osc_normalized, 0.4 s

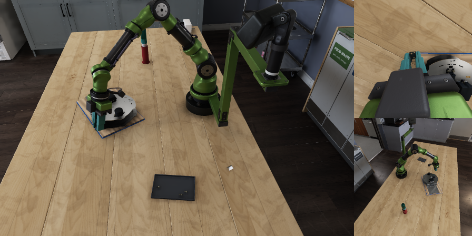R 466 187 87, 21 18 -96, 63 -77 0, 17. Camera 250 957 765, -9 -75 -65, -99 13 0

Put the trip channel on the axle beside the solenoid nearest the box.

[0.184, -0.609, 0.121, 0.001, 0.003, -0.243, 1.00]
